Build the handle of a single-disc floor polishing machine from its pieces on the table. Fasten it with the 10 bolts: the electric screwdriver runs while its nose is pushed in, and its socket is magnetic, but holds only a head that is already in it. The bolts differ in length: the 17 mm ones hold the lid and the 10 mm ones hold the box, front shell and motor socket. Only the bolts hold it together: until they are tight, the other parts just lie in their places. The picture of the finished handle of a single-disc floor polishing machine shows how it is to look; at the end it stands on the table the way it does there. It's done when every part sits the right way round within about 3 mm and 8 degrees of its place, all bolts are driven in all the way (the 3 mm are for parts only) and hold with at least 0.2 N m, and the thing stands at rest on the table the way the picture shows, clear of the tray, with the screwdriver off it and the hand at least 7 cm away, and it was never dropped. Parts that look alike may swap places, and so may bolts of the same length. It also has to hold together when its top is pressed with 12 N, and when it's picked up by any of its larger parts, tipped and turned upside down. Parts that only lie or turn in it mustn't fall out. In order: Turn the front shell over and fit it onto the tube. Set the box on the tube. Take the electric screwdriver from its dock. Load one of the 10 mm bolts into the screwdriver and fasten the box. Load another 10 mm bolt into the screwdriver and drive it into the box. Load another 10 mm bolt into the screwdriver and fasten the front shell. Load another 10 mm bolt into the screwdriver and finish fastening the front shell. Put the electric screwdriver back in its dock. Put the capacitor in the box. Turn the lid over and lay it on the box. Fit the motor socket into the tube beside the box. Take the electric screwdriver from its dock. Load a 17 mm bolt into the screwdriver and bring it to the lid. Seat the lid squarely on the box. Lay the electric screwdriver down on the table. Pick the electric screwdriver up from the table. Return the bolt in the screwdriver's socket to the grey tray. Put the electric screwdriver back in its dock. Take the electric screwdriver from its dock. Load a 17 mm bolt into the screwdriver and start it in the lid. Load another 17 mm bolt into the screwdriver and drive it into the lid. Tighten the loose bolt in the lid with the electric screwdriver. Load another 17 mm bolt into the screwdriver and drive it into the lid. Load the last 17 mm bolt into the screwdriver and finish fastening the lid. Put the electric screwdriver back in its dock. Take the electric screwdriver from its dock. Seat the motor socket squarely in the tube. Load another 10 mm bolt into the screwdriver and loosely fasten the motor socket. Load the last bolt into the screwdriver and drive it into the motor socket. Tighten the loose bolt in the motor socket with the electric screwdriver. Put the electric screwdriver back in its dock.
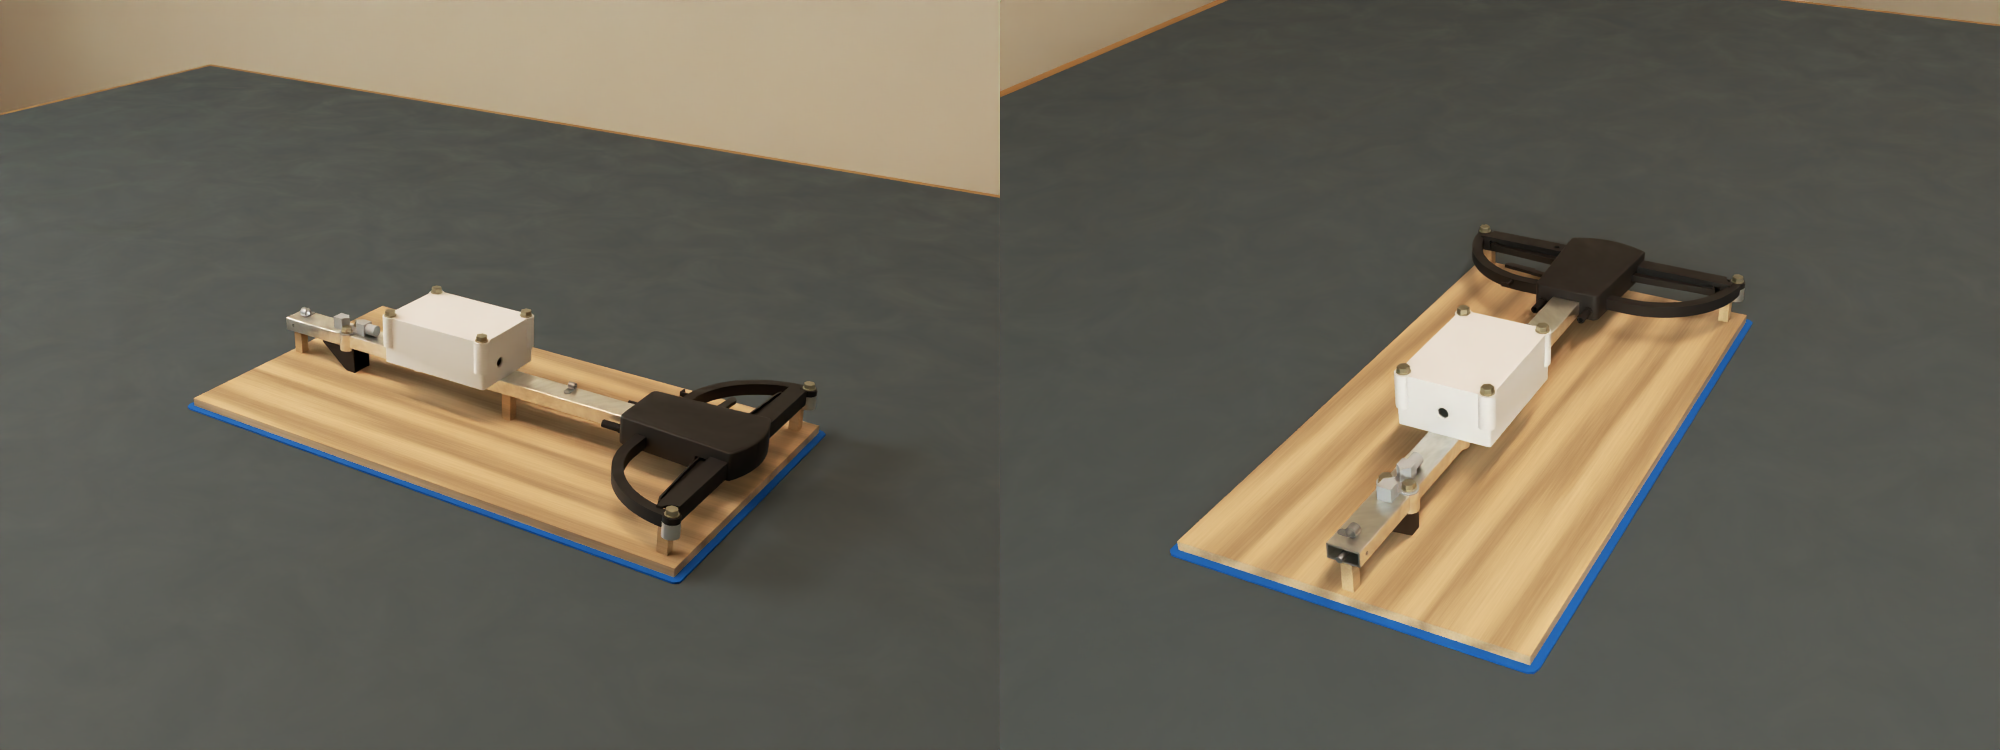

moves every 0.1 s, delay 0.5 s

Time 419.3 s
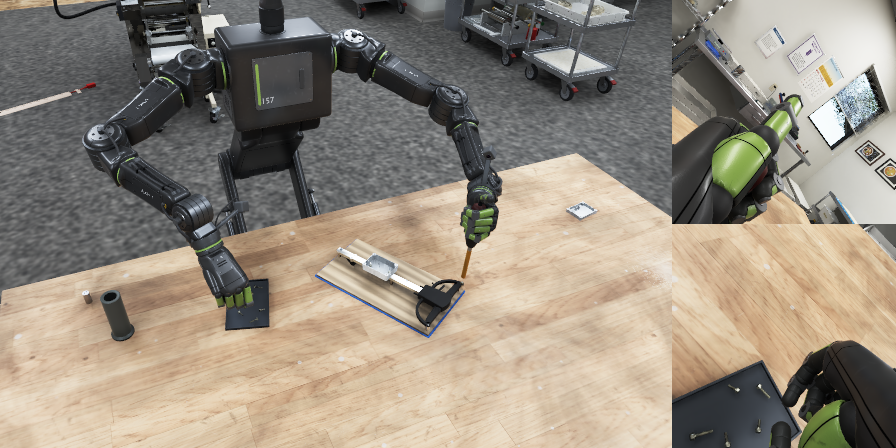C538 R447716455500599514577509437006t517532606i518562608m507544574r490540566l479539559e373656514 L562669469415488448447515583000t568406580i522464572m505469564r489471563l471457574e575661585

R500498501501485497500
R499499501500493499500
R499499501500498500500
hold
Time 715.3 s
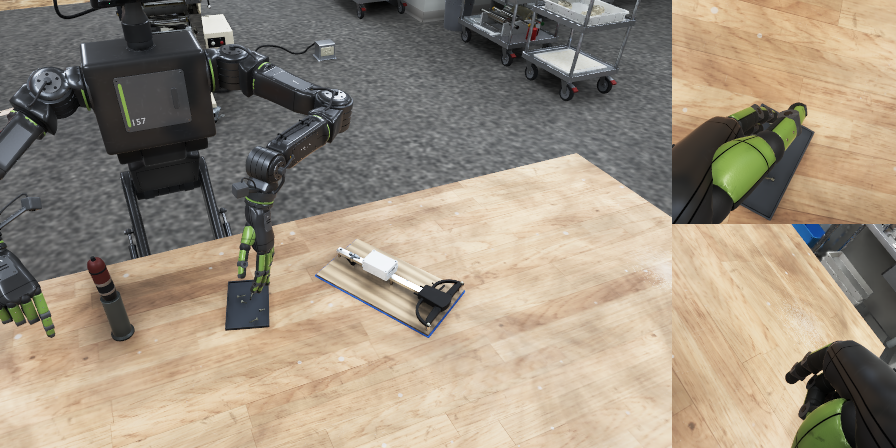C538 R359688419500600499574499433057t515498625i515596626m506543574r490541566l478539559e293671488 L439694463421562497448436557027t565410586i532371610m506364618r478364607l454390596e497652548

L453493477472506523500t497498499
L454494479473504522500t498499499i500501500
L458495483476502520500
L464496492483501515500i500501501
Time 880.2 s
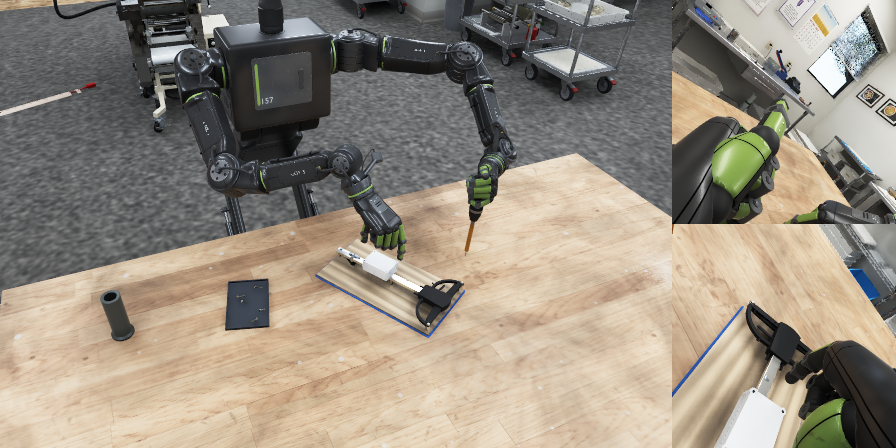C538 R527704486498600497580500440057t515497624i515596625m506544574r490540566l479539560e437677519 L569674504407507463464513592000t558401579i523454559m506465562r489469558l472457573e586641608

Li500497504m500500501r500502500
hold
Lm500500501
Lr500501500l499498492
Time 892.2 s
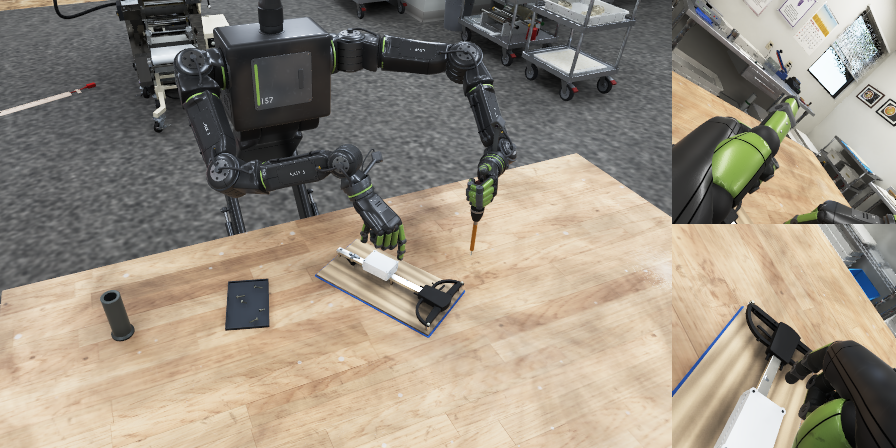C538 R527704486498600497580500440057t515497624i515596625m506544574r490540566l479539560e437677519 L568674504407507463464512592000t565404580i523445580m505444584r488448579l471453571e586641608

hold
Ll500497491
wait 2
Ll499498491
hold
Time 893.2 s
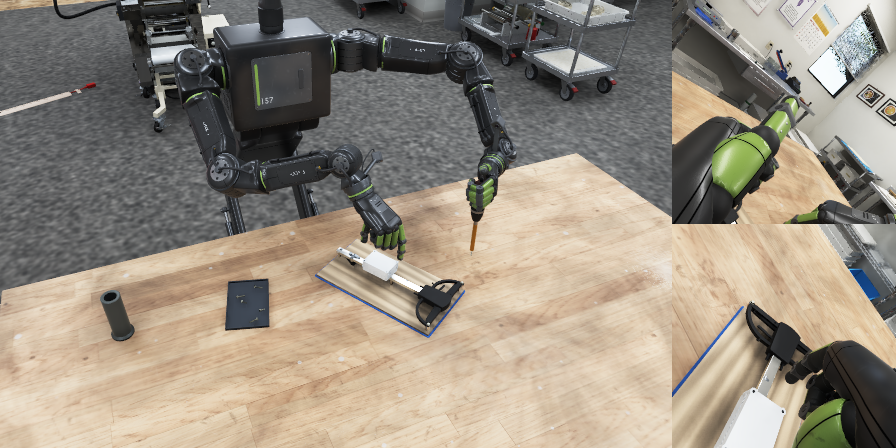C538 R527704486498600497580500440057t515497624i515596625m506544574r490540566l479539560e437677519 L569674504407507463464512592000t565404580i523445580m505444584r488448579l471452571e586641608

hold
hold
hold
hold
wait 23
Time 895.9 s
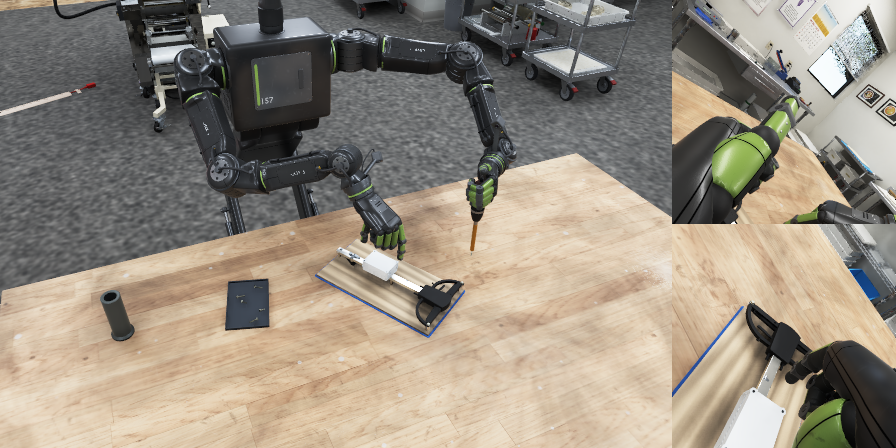C538 R527704486498600497580500440057t515497624i515596625m506544574r490540566l479539560e437677519 L568674504407507463464512592000t565404580i523445580m505444584r488448579l471452571e586641608

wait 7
L500500501500500500500
L501502501500500501500
L501504501500500503500
L501505500500500504500
L499498500500500499500l499499490
L498498501
hold
hold
hold
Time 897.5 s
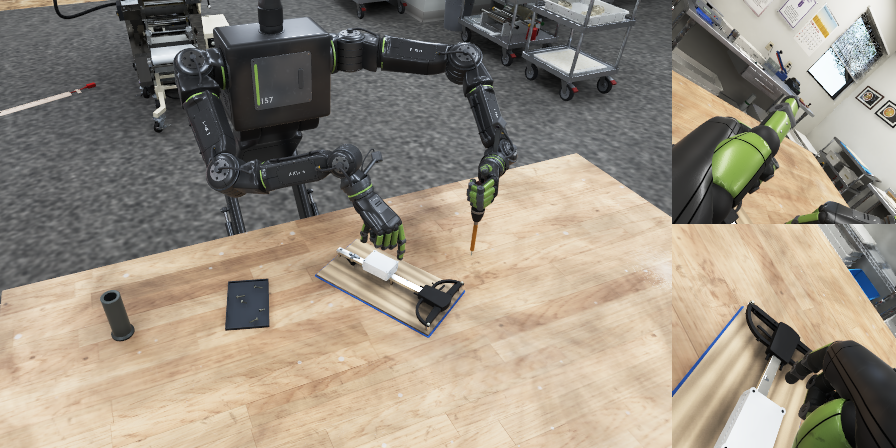C538 R527704486498600497580500440057t515497624i515596625m506544574r490540566l479539560e437677519 L569674504407505463463512592000t565404580i523445580m505444584r488448579l471452571e586642607

hold
hold
Ll500498491
hold
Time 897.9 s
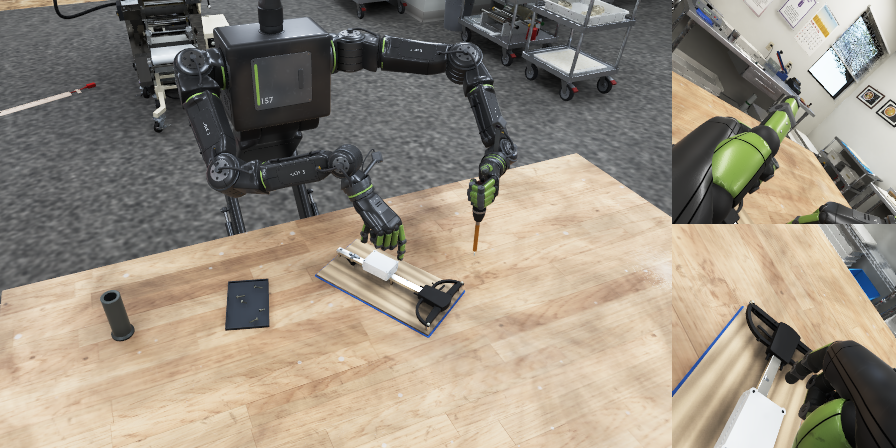C538 R527704486498600497580500440057t515497624i515596625m506544574r490540566l479539560e437677519 L569674504408507462464513592000t565404580i523445580m505444584r488448579l471453571e586641608

Ll500497491
hold
hold
hold
Ll499498491
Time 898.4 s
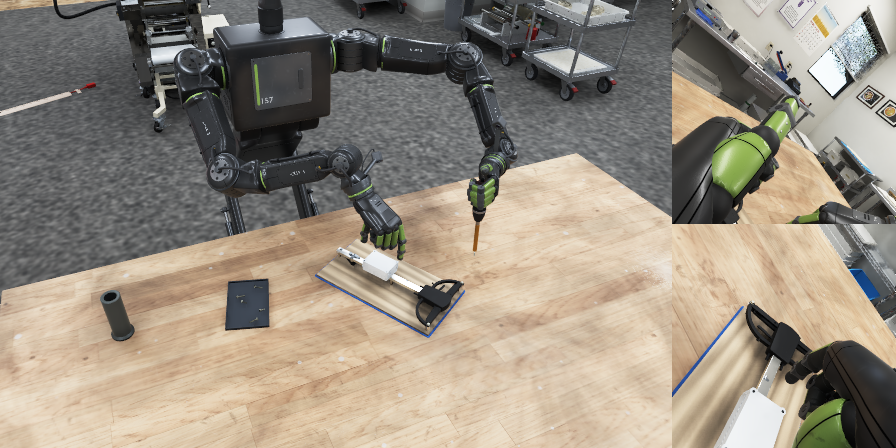C538 R527704486498600497580500440057t515497624i515596625m506544574r490540566l479539560e437677519 L569674504408507463464513592000t565404580i523445580m505444584r488448579l471453571e586641608

hold
hold
hold
hold
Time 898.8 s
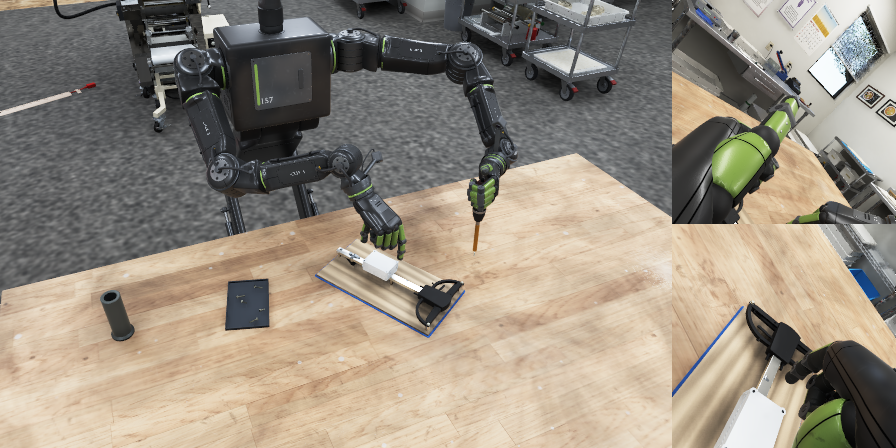C538 R527704486498600497580500440057t515497624i515596625m506544574r490540566l479539560e437677519 L569674504408507463464513592000t565404580i523445580m505444584r488448579l471452571e586641608

hold
hold
hold
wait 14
Ll499499490
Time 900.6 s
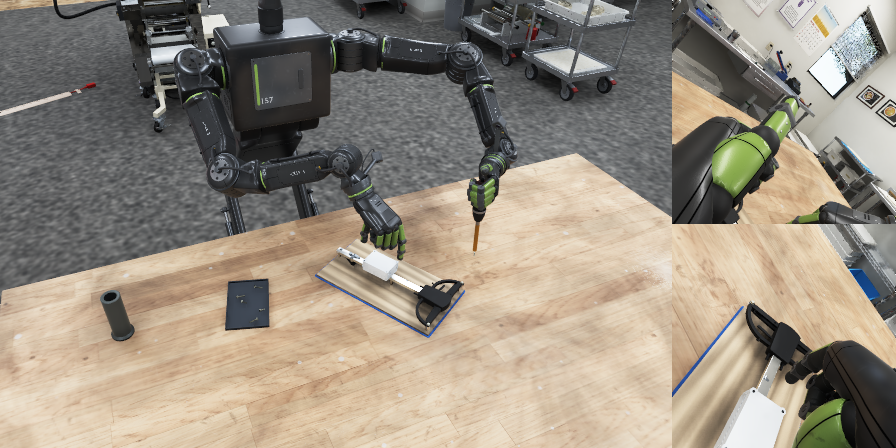C538 R527704486498600497580500440057t515497624i515596625m506544574r490540566l479539560e437677519 L569674504408507463464513592000t565404580i523445580m505444584r488448579l471452571e586641608

hold
hold
Ll499498491
hold
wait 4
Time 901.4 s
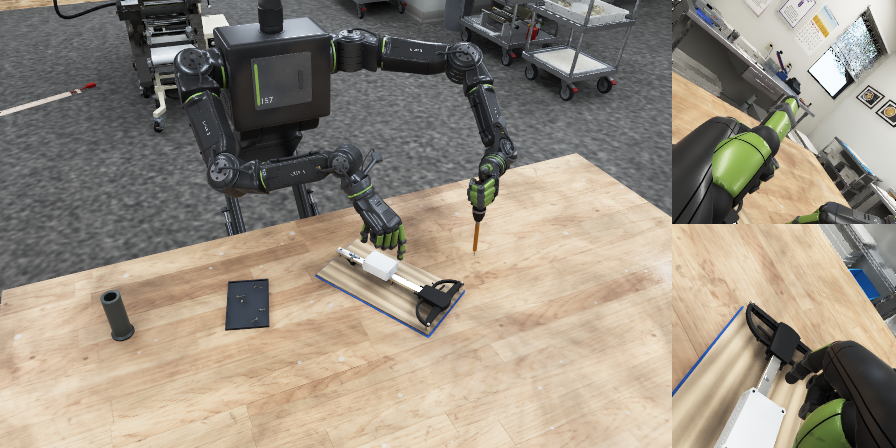C538 R527704486498600497580500440057t515497624i515596625m506544574r490540566l479539560e437677519 L569674504408507463464513592000t565404580i523445580m505444584r488448579l471453571e586641608

hold
hold
Ll500498491
hold
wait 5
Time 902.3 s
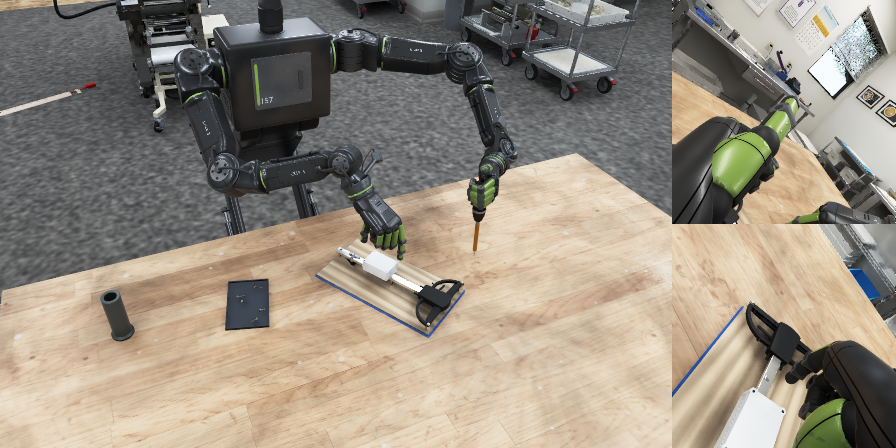C538 R527704486498600497580500440057t515497624i515596625m506544574r490540566l479539560e437677519 L569674504408507463464512592000t565404580i523445580m505444584r488448579l471452571e586641608

Li500498504m500498505r500498505l499498494
Ll499497495
Li500497507m500496508r500495509l499497498
Li500497506m500496506l500497499
hold
Li500498502l500498499
hold
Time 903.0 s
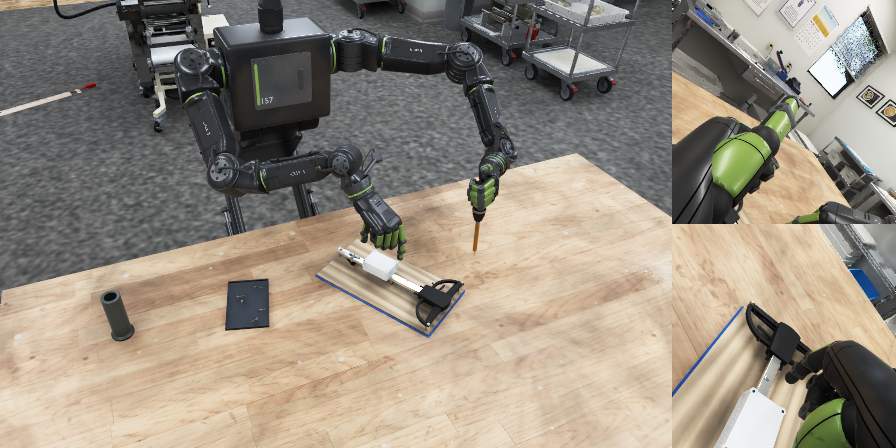C538 R527704486498600497580500440057t515497624i515596625m506544574r490540566l479539560e437677519 L569674504408507463464513592000t565404580i522444584m505443588r488447583l471451571e586641608

Ll500499500
hold
Ll500500501
hold
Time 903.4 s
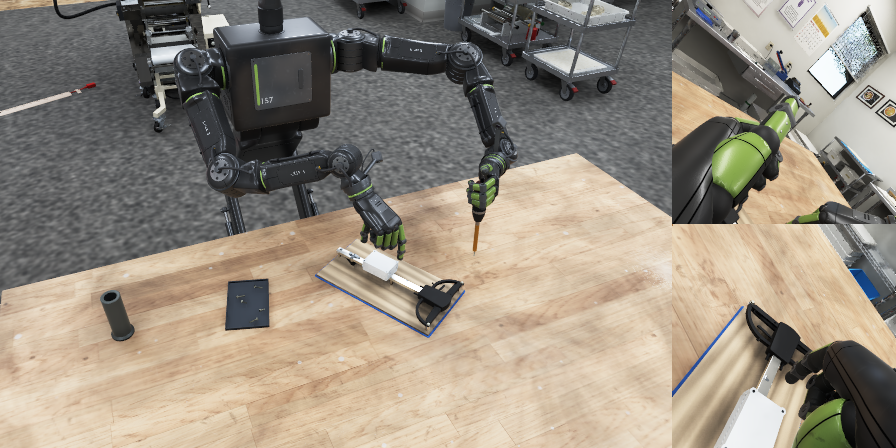C538 R527704486498600497580500440057t515497624i515596625m506544574r490540566l479539560e437677519 L569674504408507463464512592000t565404580i522441590m505439594r488443589l471448573e586641608

hold
Ll499500500
Ll499501501
hold
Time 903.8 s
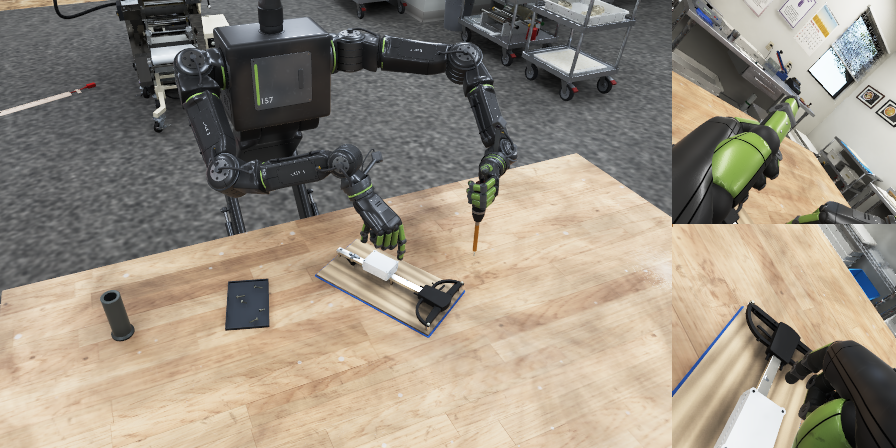C538 R527704486498600497580500440057t515497624i515596625m506544574r490540566l479539560e437677519 L569674504408507463464512592000t565404580i522440590m505439594r488443590l471447575e586641608

L499500501500500501500l500501501
L500501500500500502500
L501502500500500503500
L502503500500500504500
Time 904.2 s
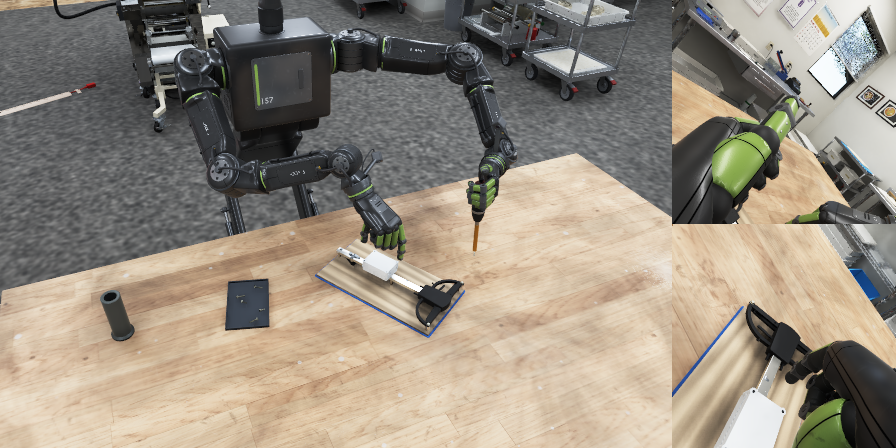C538 R527704486498600497580500440057t515497624i515596625m506544574r490540566l479539560e437677519 L569674504407507463464512592000t565404580i522440590m505439594r488443590l470447575e586641608

L502503500499500504500
L501503501499500503500
L501503501500500503500
L501502501500501504500
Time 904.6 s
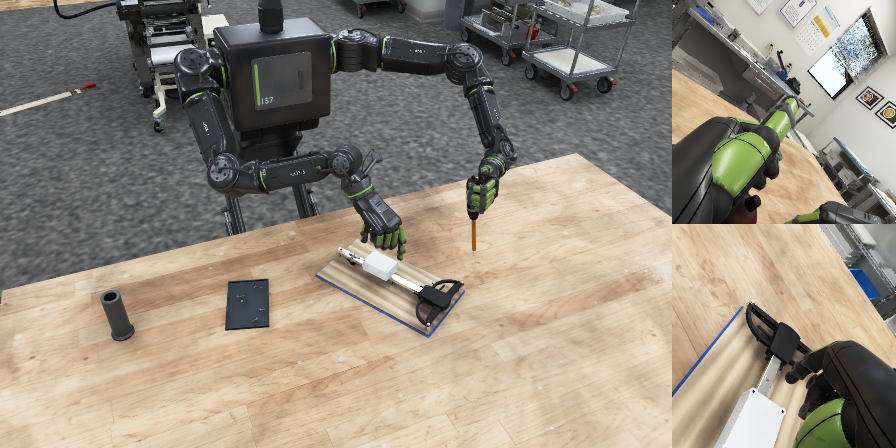C538 R527704486498600497580500440057t515497624i515596625m506544574r490540566l479539560e437677519 L570675504407505463463511592000t565404580i522440590m505439594r488443590l470448577e586642607

L502503501500501504500
L502503501500500503500
L502502500499500503500
L501502500499500503500
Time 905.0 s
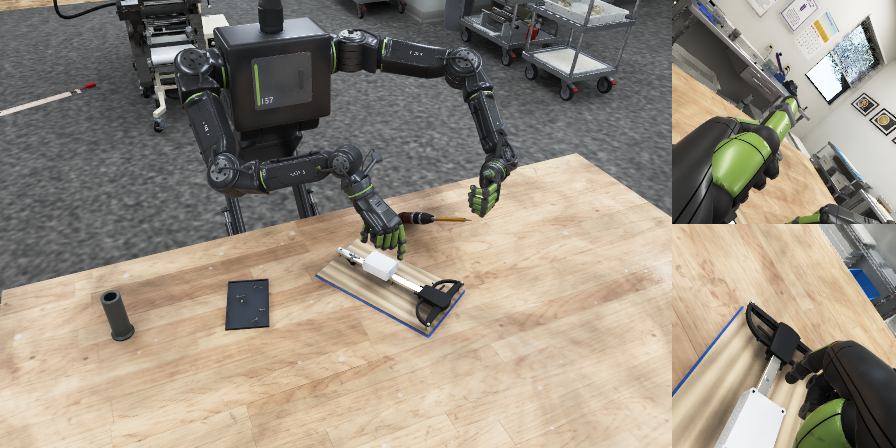C538 R527704486498600497580500440057t515497624i515596625m506544574r490540566l479539560e437677519 L571677504407499463463510592000t565404580i522440590m505439594r488443590l470448577e586645605

L500502500500500503500
L500501501
hold
hold
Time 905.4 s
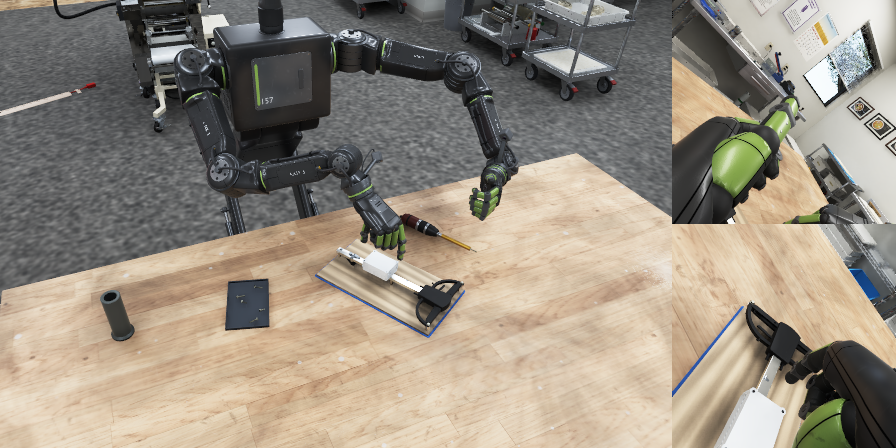C538 R527704486498600497580500440057t515497624i515596625m506544574r490540566l479539560e437677519 L572678504407494463463508593000t565404580i522440590m505439594r488443590l470448577e585647604

hold
hold
hold
hold
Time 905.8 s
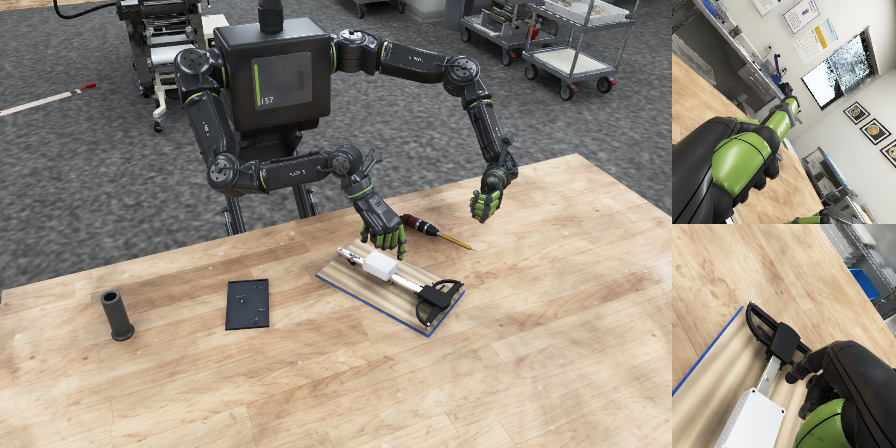C538 R527704486498600497580500440057t515497624i515596625m506544574r490540566l479539560e437677519 L573679504407491464463507593000t565404580i522440590m505439594r488443590l470448577e585648603

hold
hold
hold
hold
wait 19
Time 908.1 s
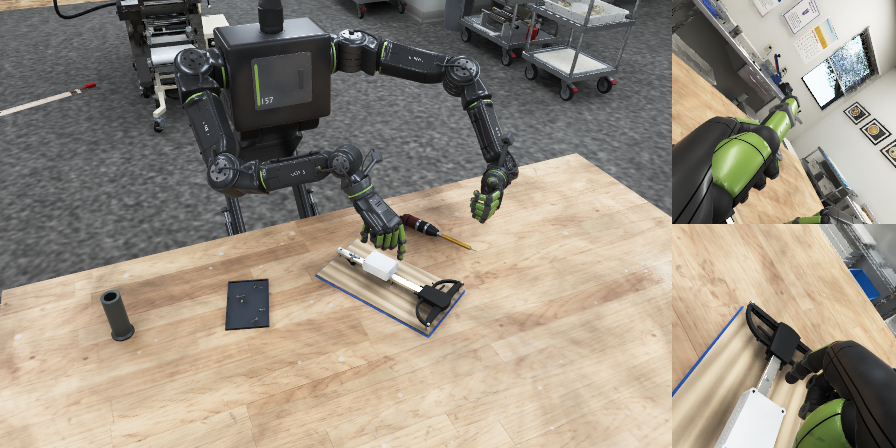C538 R527704486498600497580500440057t515497624i515596625m506544574r490540566l479539560e437677519 L573679504407491464463507593000t565404580i522440590m505439594r488443590l470448577e585648603

hold
hold
hold
hold
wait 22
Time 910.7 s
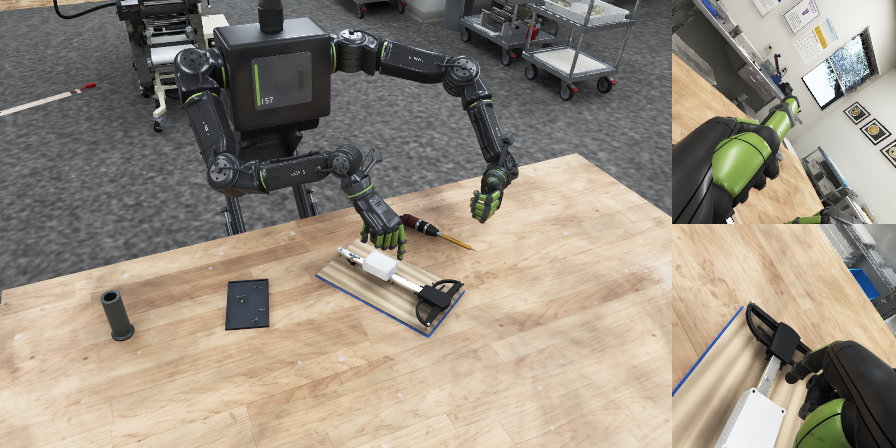C538 R527704486498600497580500440057t515497624i515596625m506544574r490540566l479539560e437677519 L573679504407491464463507593000t565404580i522440590m505439594r488443590l470448577e585648603

hold
hold
hold
hold
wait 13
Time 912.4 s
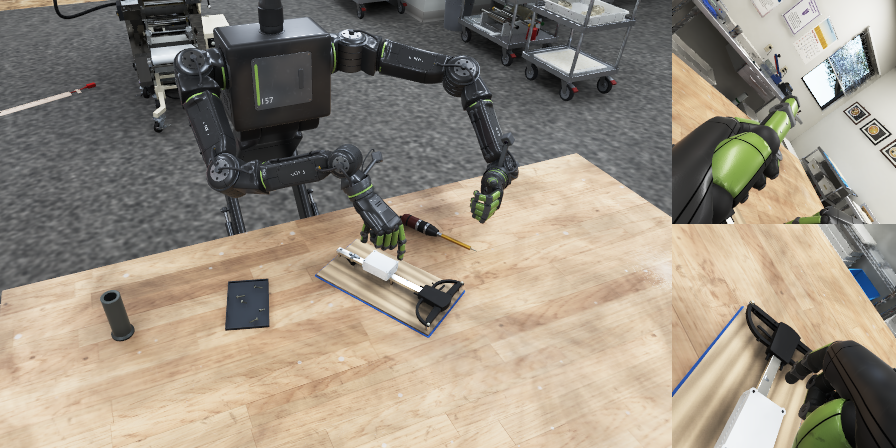C538 R527704486498600497580500440057t515497624i515596625m506544574r490540566l479539560e437677519 L573679504407491463463507593000t565404580i522440590m505439594r488443590l470448577e585648603

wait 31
Lt504505503i500500506m500500502
Lt512528519i499493523m500495511r500503498
Lt502559536i500474533m500481523r500506494l502504497
Lt469583540i501462525m501466525r501514484l505509491
Lt442580524i502467509m501461517r502513483l508511487
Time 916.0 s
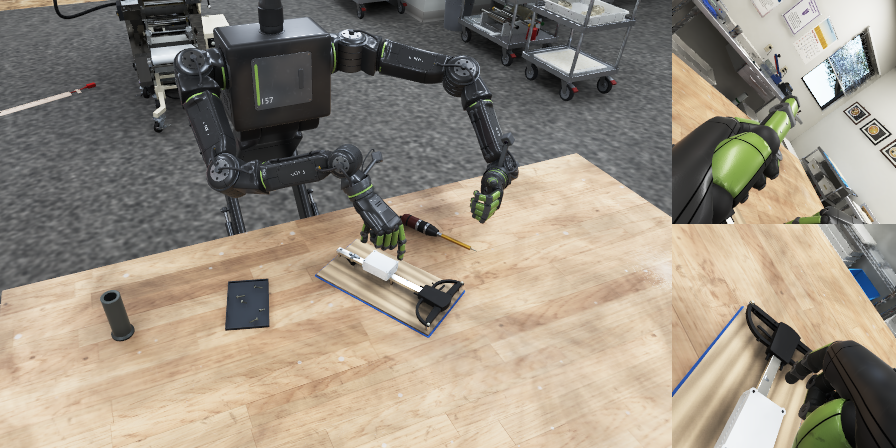C538 R527704486498600497580500440057t515497624i515596625m506544574r490540566l479539560e437677519 L573679504407491464463507593000t565404580i522440590m505439594r488443590l470448577e585648603

Lt455550508m501474507r502510486l507507489
Lt473524498i500494500r501503491l504503492
Li500496499l502501496
Lt494504499r500500498l501501497
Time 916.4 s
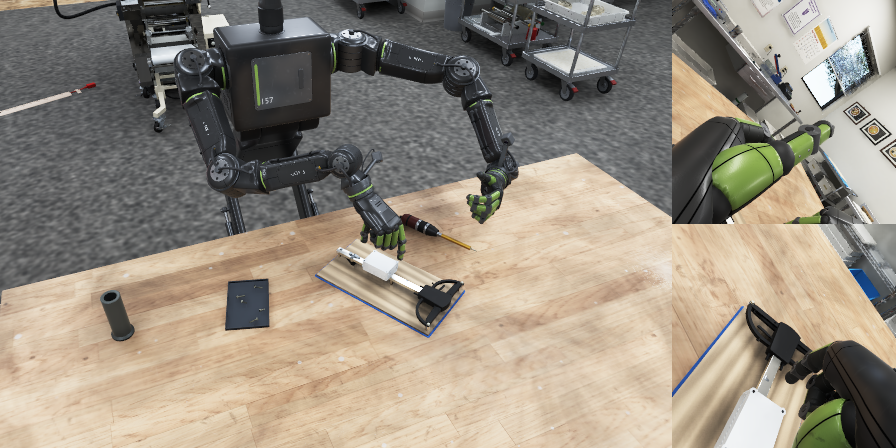C538 R527704486498600497580500440057t515497624i515596625m506544574r490540566l479539560e437677519 L573679504407491463463507593029t566460616i523414625m505420618r488451582l472453573e585648603

Ri500501500 Ll500501499
Rt500497500i500503500 Li500499500
Rt500494499i500506499
Rt500492499i500508499
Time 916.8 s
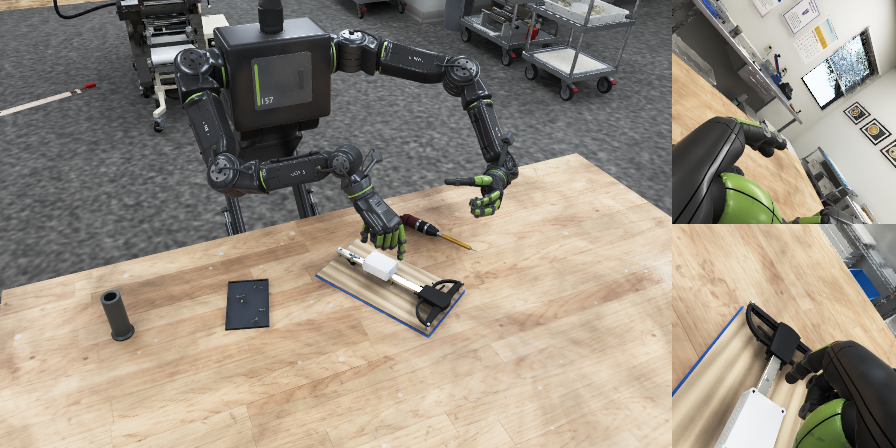C538 R527704486498600497580500440057t515497624i515596625m506544574r490540566l479539560e437677519 L573679504407491463463507593096t518511624i524396625m506394625r490460567l479460561e585648603

Rt500493499
hold
hold
hold
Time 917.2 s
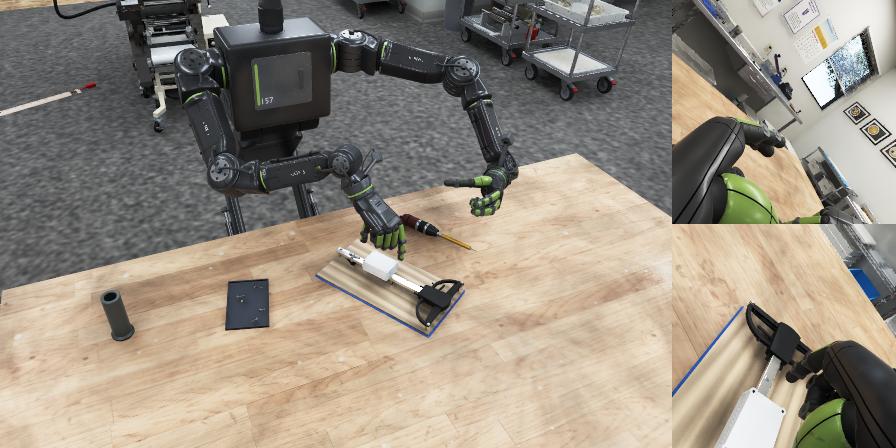C538 R527704486498600497580500440064t515493624i515601625m506544574r490540566l479539560e437677519 L573679504407491463463507593096t515513623i524394624m506394625r490460566l478461560e585648603

hold
hold
hold
hold
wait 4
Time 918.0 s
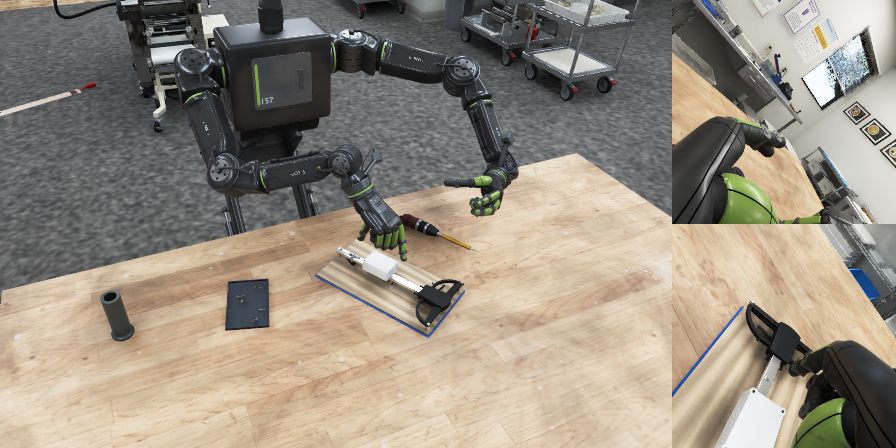C538 R527704486498600497580500440072t515488623i515605624m506544574r490540566l479539560e437677519 L573679504407491463463507593096t515513623i524394624m506394625r490460566l478461560e585648603

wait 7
Rt500503501i500496501 Lt500497501i500503501m500503500
R498496501t500505501 L498500502499500498500
R497492501i500496501 L497502504499500494500
R491489499500502500500 L495504507498500488500
R481489496500503500500 L492505511497501481500
R468493492500505500500 L490508514496501476500
R456499488500507499500 L488509515496502474500t500498501i500501500m500501500
R449503487500509499500 L488510515496504473500t500487501i500513500m500512500
R447504487501509500500t500501500i500499500 L488509515496505473500
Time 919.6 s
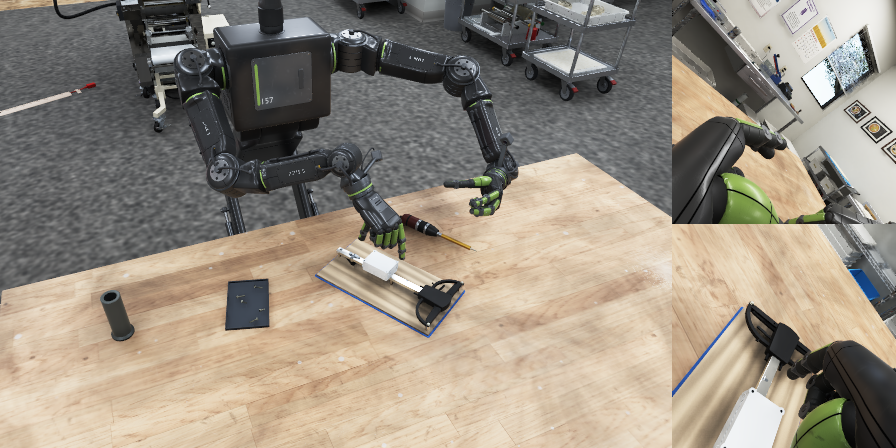C538 R526702486498600497580500439064t515493624i515601625m506544574r490540566l479539560e436676518 L573681505407496464463510592096t515510624i524397625m506397625r490460566l478461560e585648604

R448504488501509500500t501511500i500488498 L489510516497506474500t500491500i500511500m500512500
R449504488501509500500t500513496i500487495 L489511516498507474500t500492499i500511500m500512500
R449503487501509500500t500512492i500487489 L489511516498508474500t500491499i500511500m500512500
R449503487500509500500t501512484i501488484e460501503 L489511515498509474500t500490500i500504500m500505500e501494513
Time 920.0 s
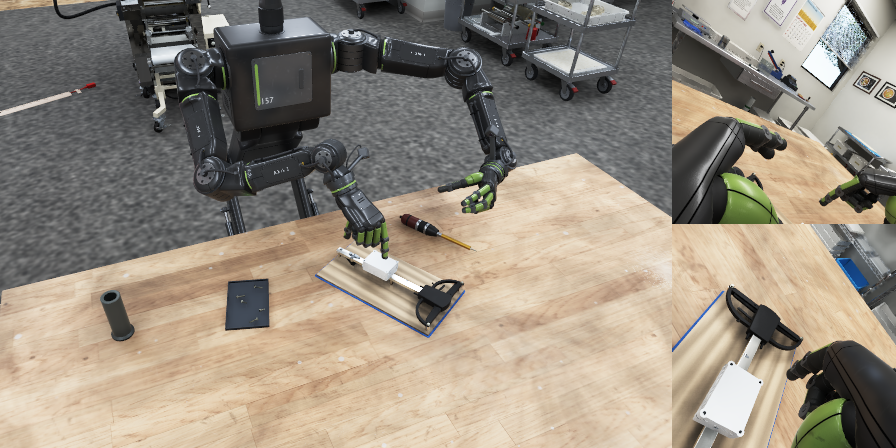C538 R512700482499600497574499433064t515493624i515600625m506544574r490540566l479539560e422680516 L569686511410527465472527592095t515508624i524399625m506398625r490460566l478461560e587644611

R449503487500509500500t501511486i501489488 L489511515499510474500t500496500i500503500m500504500
R449503487501509500500t501512491i501490494 L488511514500510475500t500496500i500502500e500494509
R448504486501508500500t500511496i501491499e462499509 L488511514501511476500e500495507
R447505486500508500500t501512499i501488500 L488513515503512476500t500490499i500506499m500506499r500500497l501499498e500495504
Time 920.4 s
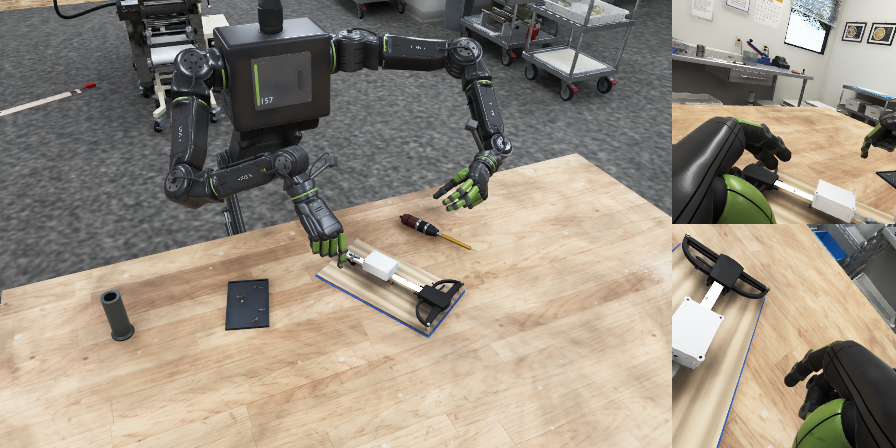C538 R490702477499600498564499423045t515505622i515587622m506544574r490540566l479539560e405684517 L565692517424558471494538592063t515493625i524416626m506415625r490460566l478461560e588639618

R448504486500509499500i502488500 L488512514503513476500t501484498i499509499m500509498l501500497e500492500
R450506488501509500500i501495500 L487515515504513476500t500502500i500499500m500499500r500500501l501500500e500493498
R457505489500508500500t500505500i500496500 L487512514505513477500r500500502l500500501e499492495
R467509491500506500500t500505500i500498500 L488512514505513478500t499509501l500500502e499493492
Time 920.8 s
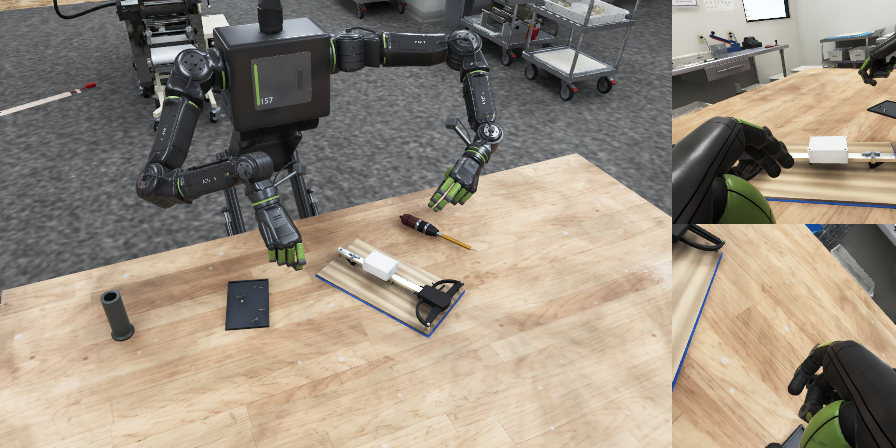C538 R468704471499600499553500415024t517520607i517572608m506544574r490540566l479539560e387684519 L561699524447583480521536591050t515486624i524421626m506421625r490460566l478461560e588637622

R480511495501504500500t500499498i501494497m500500499r500500499l500500499 L491510512505510482500e499496493
R491506497t501506495i502489494m500500497r500500497l500500497 L494505508503507488500
R498507501t502510493i503486492m500500497 L498505505502504493500e500502497
Rt501509496i501492496m500500497r500500497l501500497 L499500502501502497500
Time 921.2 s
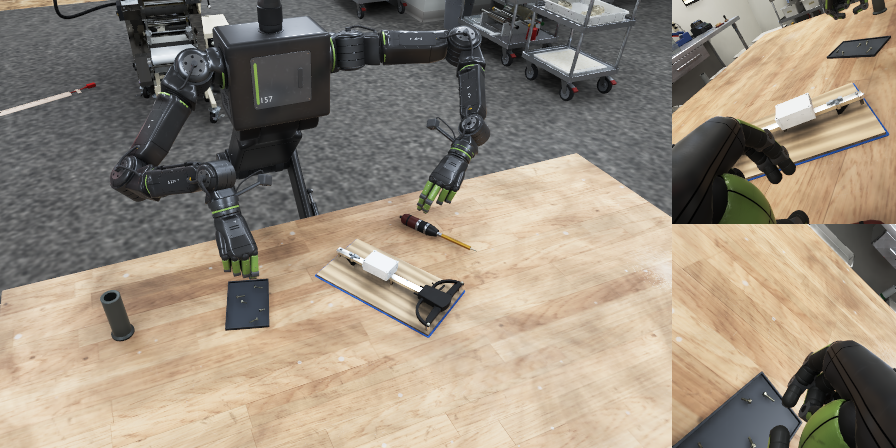C538 R447706465499600499542500409008t517530607i518561608m506544574r490540566l479539560e373682525 L557705530476597492548519586039t516479624i523425625m506425625r490460565l479461559e588634622

Rt499497504i498509505m500500502r500500502l500500502
Rm500500502r500500502l500500502
Rm500500502
Rm500500502r500500501l500500501
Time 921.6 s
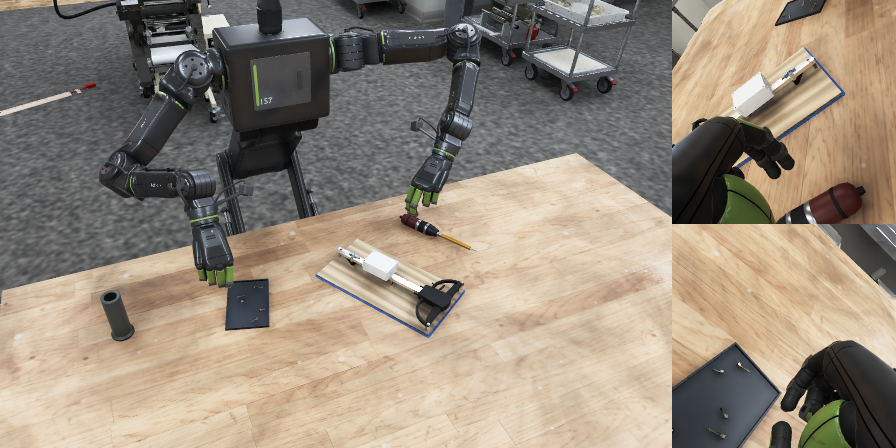C538 R439711463500600500538500407000t518535604i520552604m506543572r490540564l479539558e369683527 L555710535498600500561501579048t515485624i524422625m506422625r490460566l479461560e588633620

hold
hold
hold
hold
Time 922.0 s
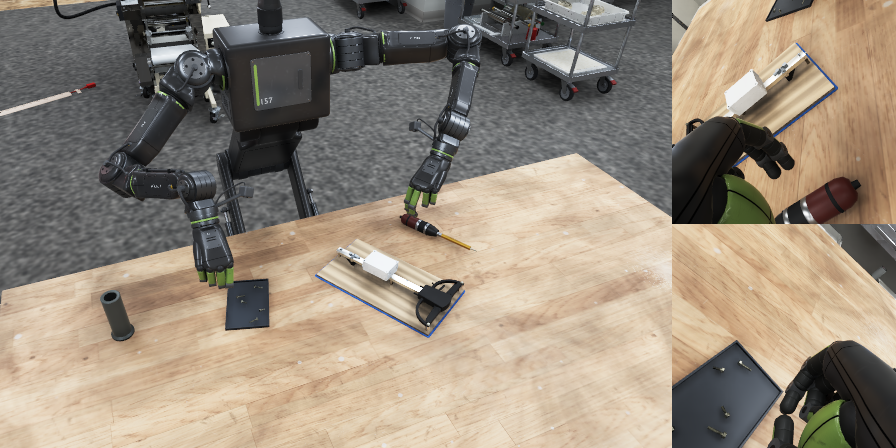C538 R440711463500600500538500407000t518535606i518558607m507543573r490540565l479539558e369682527 L555710535500600500562500579048t515485624i524422625m506422625r490460566l479461560e588633620

hold
hold
hold
hold
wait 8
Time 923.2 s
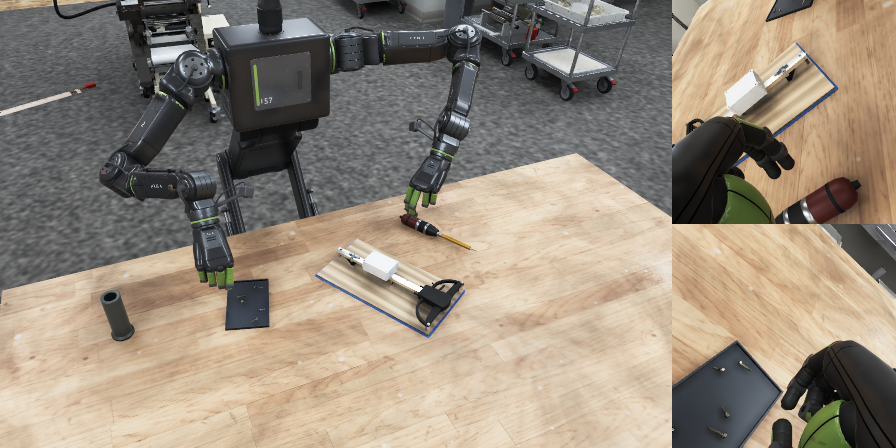C538 R440711463500600500538500407002t517535606i518559608m507543574r490540566l479539559e369682527 L555710535500600500562500579048t515485624i524422625m506422625r490460566l479461560e588633620

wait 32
L499501501t500496500i500501500m500501500
L499504501t500492499i500503499m500503499r500500498l500500498
L499509501t501488498i500506499m500505499r500500497l501500497
L499514500t500502500i500501500m500501500r500500501l501500500
L499517500500500501500r500500502l500500502
L500516501l500500502
L501514501
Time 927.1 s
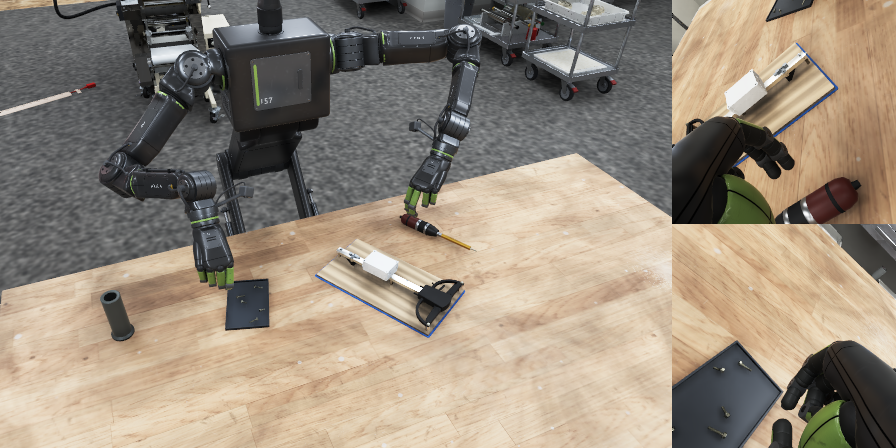C538 R440711463500600500538500407002t517535606i518559608m507543574r490540566l479539559e369682527 L555710535500600500562500579045t515483624i524422625m506422625r490460566l479461560e588633619

L500512501
L499510501
L500509501
L500507501
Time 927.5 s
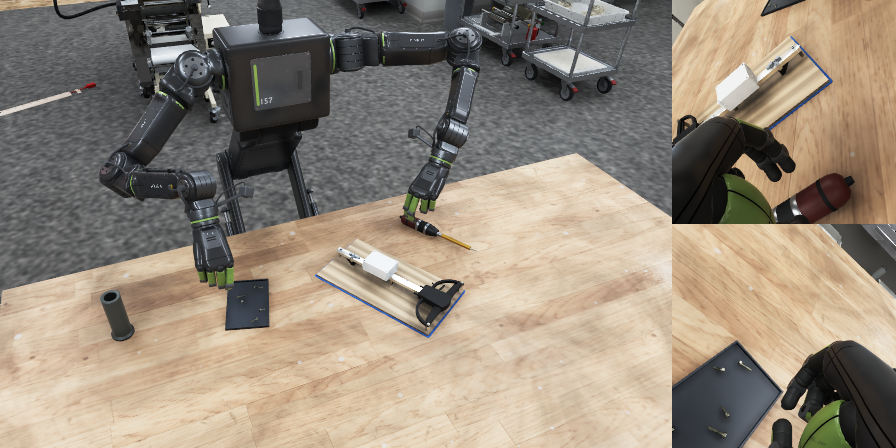C538 R440711462500600500538500407002t517535606i518559608m507543574r490540566l479539559e369682527 L554717535499600501562500579042t515481624i524425625m506424625r490460566l479461559e588636617

L500505501500501500500
L499503500
hold
hold
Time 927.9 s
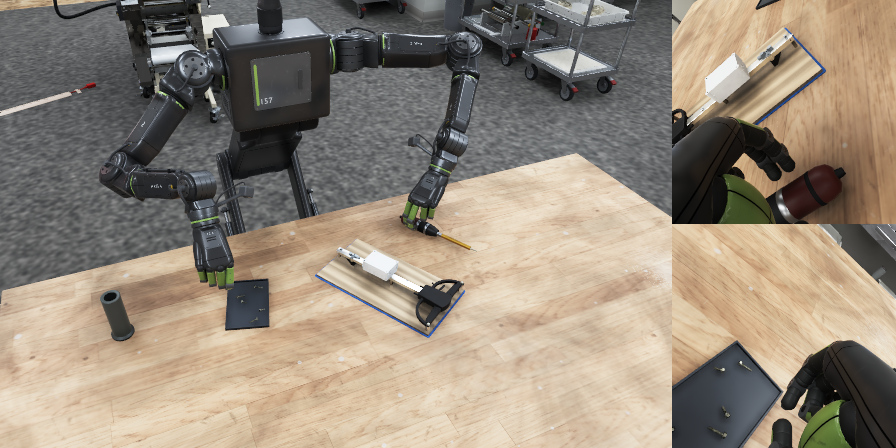C538 R440711463500600500538500407002t517535606i518559608m507543574r490540566l479539559e369682527 L555723535499600501562500579044t515483624i524424625m506424625r490460566l479461560e588638616

hold
hold
hold
L500499501t500494500i500504500m500504500
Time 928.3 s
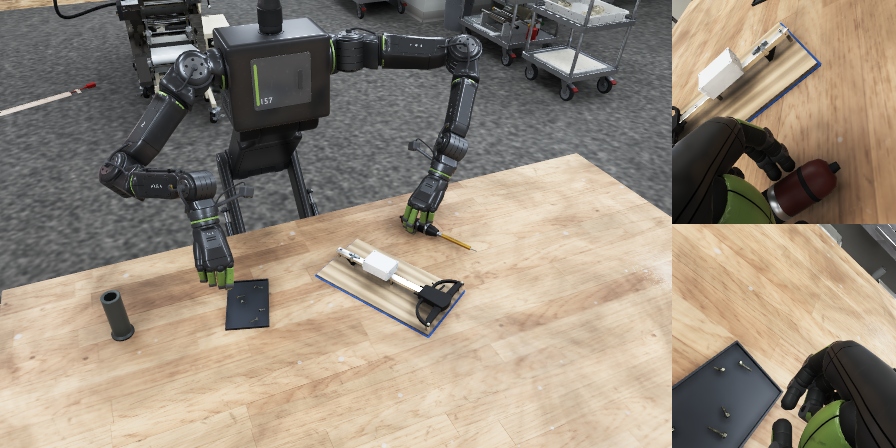C538 R440711463500600500538500407002t517535606i518559608m507543574r490540566l479539559e369682527 L555725535498600501562500578044t515483624i524424625m506424625r490460566l479461560e588639615

hold
Li500504500m500504500
Lt500499500i500499500m501500500
Lt501492499i500503500m500503500r500500499l500500499
Lt501484496i499508499m500507498r500500497l500500497
Lt502478494i499511498m499511497l501500497
Lt501487496i499508498m500508497r500500497
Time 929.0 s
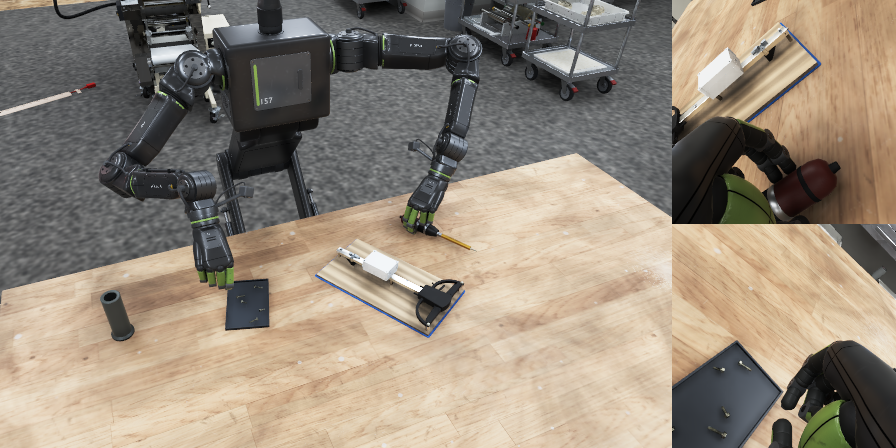C538 R440711463500600500538500407002t517535606i518559608m507543574r490540566l479539559e369682527 L555725535499600501562500578034t515477624i523428625m506428625r490460566l479461560e588639615

Lt501485496i499509498m500509497r500500497l501499497
Lt502477493i499513497m500513496
Lt502476492i499513497r500500497l500500498
Lt502474491i499514497m499513496r500499497l500500498
